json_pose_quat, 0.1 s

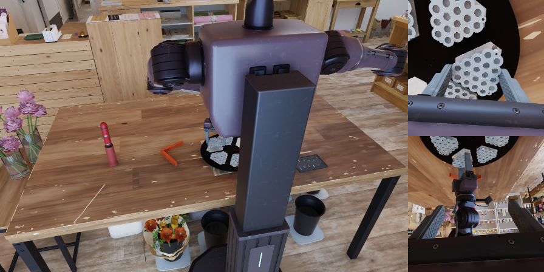R 400 -183 1043, 0 77 -64, -100 0 0, 100. L 443 7 822, 0 -1 -100, 45 89 0, 74. Base. Camera -644 271 1644, 80 -15 -58, -19 -98 -1
{"right": {"position": [0.400, -0.183, 1.043], "rotation": [0.301, -0.639, 0.642, 0.299], "gripper": 0.100}, "left": {"position": [0.443, 0.007, 0.822], "rotation": [0.002, 0.231, 0.973, -0.002], "gripper": 0.074}, "base": [0.000, 0.000, 0.000]}

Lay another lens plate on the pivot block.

{"right": {"rotation": [0.300, -0.639, 0.642, 0.298]}, "left": {"position": [0.443, 0.009, 0.815], "rotation": [0.004, 0.230, 0.973, -0.004], "gripper": 0.064}}
